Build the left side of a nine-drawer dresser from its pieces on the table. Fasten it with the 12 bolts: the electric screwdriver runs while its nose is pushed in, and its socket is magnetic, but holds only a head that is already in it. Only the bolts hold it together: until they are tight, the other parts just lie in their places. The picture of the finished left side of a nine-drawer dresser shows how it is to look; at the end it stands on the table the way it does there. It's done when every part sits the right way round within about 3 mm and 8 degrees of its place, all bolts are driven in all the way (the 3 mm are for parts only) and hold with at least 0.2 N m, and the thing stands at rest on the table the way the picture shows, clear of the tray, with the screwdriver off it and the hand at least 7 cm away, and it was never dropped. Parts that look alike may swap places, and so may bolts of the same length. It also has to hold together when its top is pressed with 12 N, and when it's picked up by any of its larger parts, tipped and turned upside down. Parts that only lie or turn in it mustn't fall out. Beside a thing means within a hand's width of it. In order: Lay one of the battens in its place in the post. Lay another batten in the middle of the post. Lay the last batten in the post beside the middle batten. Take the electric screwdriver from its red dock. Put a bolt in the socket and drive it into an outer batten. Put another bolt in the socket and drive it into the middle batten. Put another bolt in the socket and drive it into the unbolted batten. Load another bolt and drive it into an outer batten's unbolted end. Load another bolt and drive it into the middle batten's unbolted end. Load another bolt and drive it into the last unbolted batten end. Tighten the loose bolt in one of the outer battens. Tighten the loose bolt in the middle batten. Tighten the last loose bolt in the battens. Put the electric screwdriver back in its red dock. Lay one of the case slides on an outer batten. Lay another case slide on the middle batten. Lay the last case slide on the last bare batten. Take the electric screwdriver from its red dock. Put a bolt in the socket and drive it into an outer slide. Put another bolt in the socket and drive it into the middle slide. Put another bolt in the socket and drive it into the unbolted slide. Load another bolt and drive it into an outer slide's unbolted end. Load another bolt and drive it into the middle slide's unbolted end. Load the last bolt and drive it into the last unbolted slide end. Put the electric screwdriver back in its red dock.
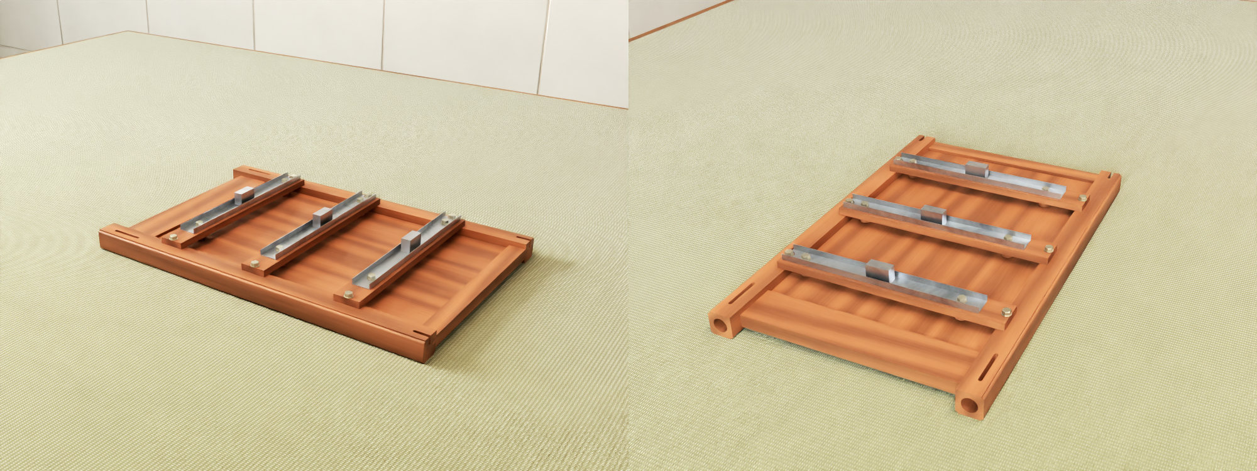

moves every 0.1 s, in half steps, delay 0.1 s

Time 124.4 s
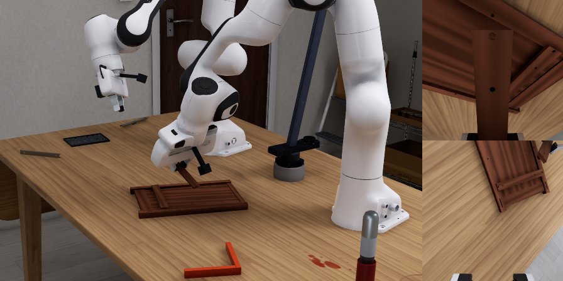C518 R434640746524593471498471404034e500531826 L483669697478593531421502439021e570540682

R475512536516454532500 L515520506475524494500e496506522
R475512536518454530500 L515520506477524493500
R475510536519454527500 L515520506478526491500
R478510533518458522500 L515522506478526489500
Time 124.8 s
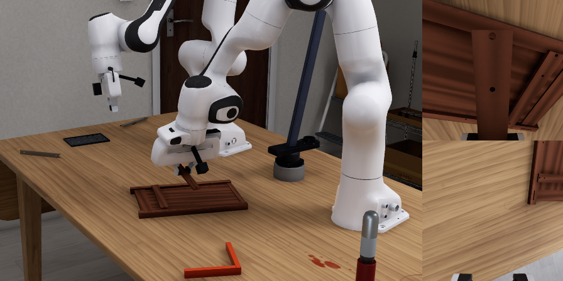C518 R429642754510599489536486408034e501531826 L486673698488598517411497455021e569541686

R481508528515466519500 L515520506478526489500
R487506521512474514500 L515524506480524490500
R492504514508484509500 L513528506484520491500
R494502507505492506500 L509530505490514493500
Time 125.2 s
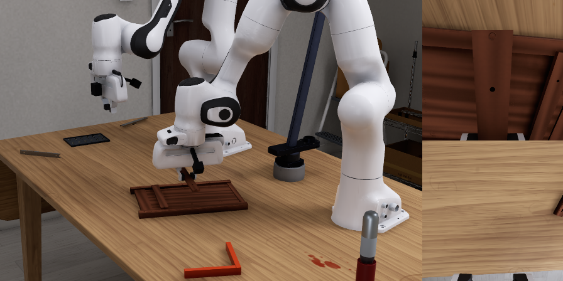C518 R425643759501600499555498416034e501531826 L489679700498600504404499472021e566543690

L506528502493510496500
L504524501494508498500
L501518502
L498512499
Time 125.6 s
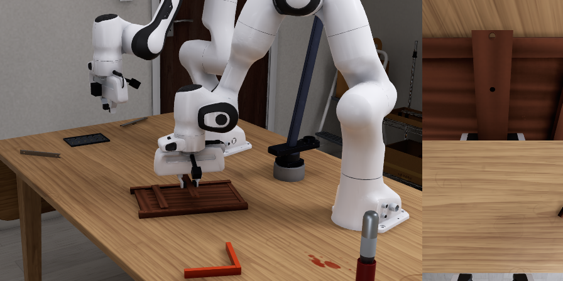C518 R425644759500600500556500417034e501531826 L490684700500600500403500477021e563546693

hold
hold
hold
hold
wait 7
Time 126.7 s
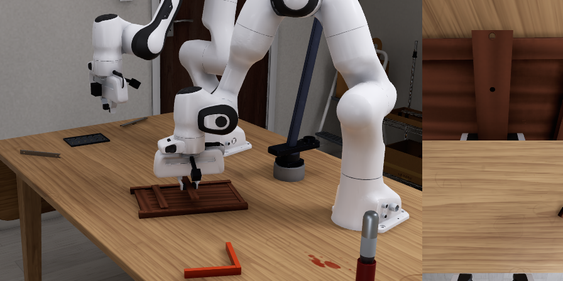C518 R425644759500600500556500417034e501531826 L490685700500600500403500477021e563546693

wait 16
L499502502
L500504506
L500510508
L498516512
L498520514
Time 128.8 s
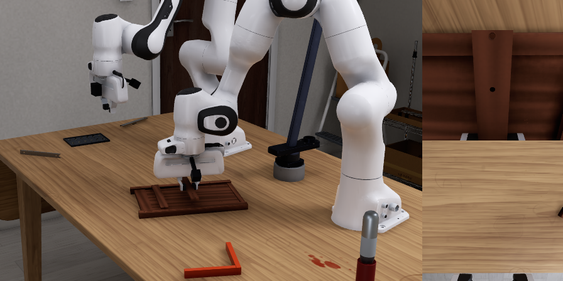C518 R425644759500600500556500417034e501531826 L489687702500600500403500477021e561547694

L498522514498500499500
L499522510
L500518506
L499510504
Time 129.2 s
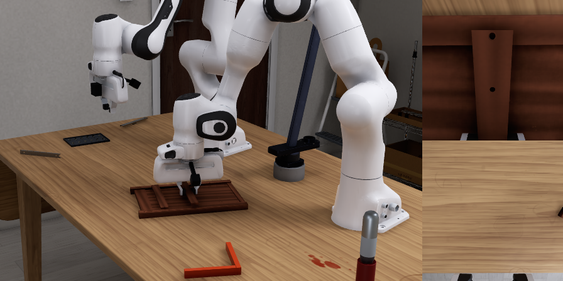C518 R425644759500600500556500417034e501531826 L489691704500600499403500477021e558550697

L499506502
L500504500
hold
hold
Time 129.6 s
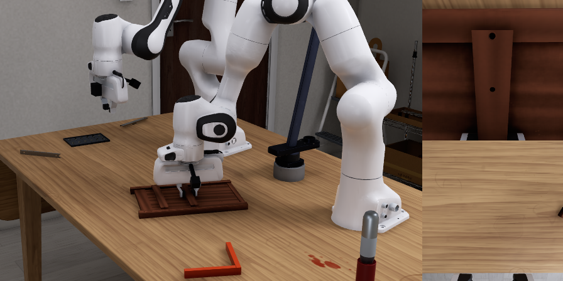C518 R425644759500600500556500417034e501531826 L489692704500600499403500477021e558551697

L498500499
hold
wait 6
L502500501500498500500
hold
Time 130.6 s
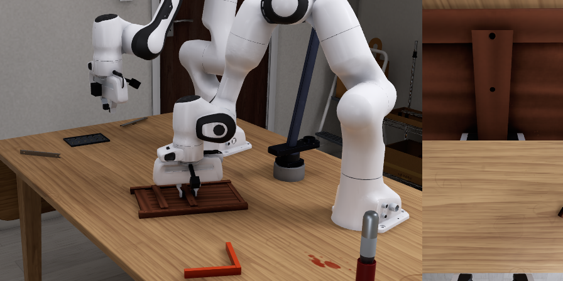C518 R425644759500600500556500417034e501531826 L489692704500600499403500477021e558551697

hold
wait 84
L500500500500500500515
L500500500500500500509
hold
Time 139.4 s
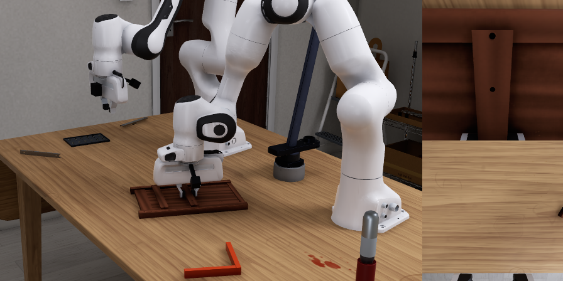C518 R425644759500600500556500417034e501531826 L489692704500600499403500476029e558551697

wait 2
L500498500
L500494500
L500486500
L501474498500500500505
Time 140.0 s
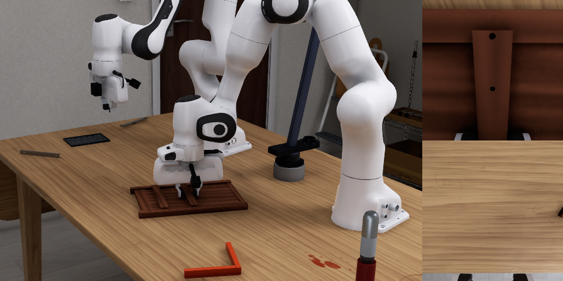C518 R425644759500600500556500417034e501531826 L489691704500600499403500476030e559550697

L501464490500498500500e527478493
L504456478500496500500
L510456459500494500500
L515456442500492500500
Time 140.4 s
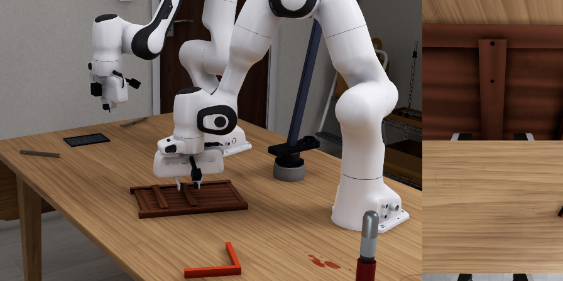C518 R425644759500600500556500417034e501531826 L490683701500600499403500474035e565545693

L519462424501490498500
L519466414501488498500
L524472405500488500500
L525472403500488500500
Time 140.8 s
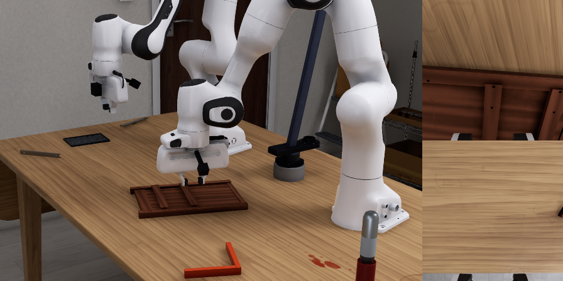C518 R425644759500600500556500417034e501531826 L494675684500600500406500467035e572539684

L527476402500486500500
L527478402498486499500
L527484402499486498500
L525488401501486498500
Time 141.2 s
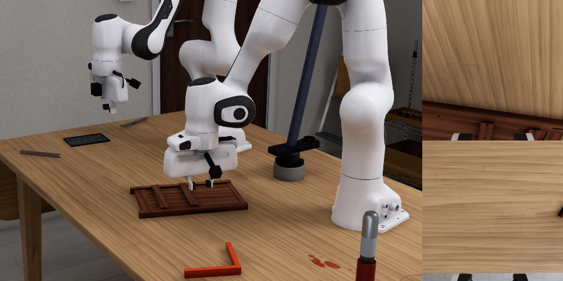C518 R425644759500600500556500417034e501531826 L500670663500600499409500458035e579535675

L525492401500486500500
L525494401500486500500
L523498401500486500500
L522500400498486499500
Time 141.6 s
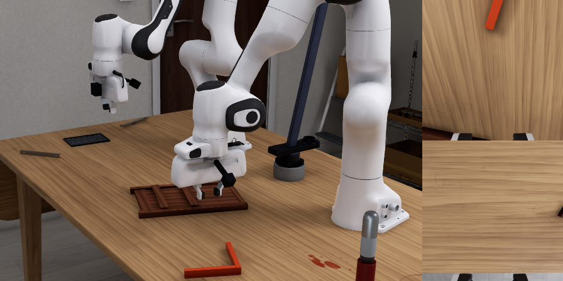C518 R425644759500600500556500417034e501531826 L505668642500600500414500449035e581535669

L523500401498486499500
L523500401500486500500e484506491
L523500401500486500500
L525502403498486499500
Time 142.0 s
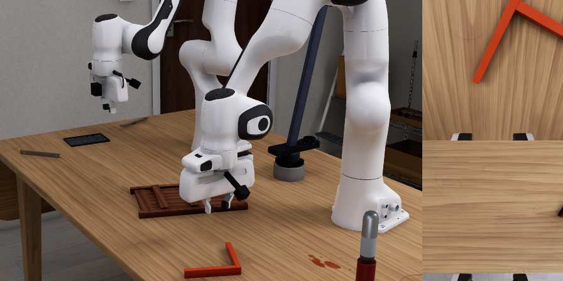C518 R425644759500600500556500417034e501531826 L510668621500600501419500441035e578536666

L525502403498486499500
L526502406500486500500
L527502404500486500500
L525502403498486499500
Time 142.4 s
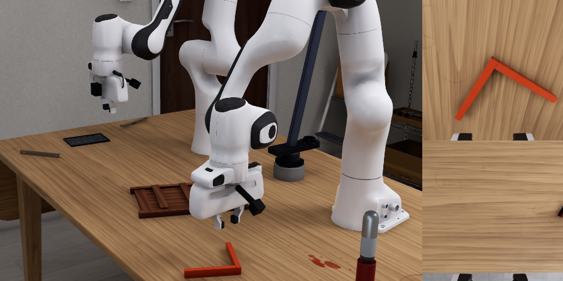C518 R425644759500600500556500417034e501531826 L516669600500600501426501433035e572539662

L525506403498486499500
L525508401498486499500e463526470
L526508399500486500500
L524508399499488502500
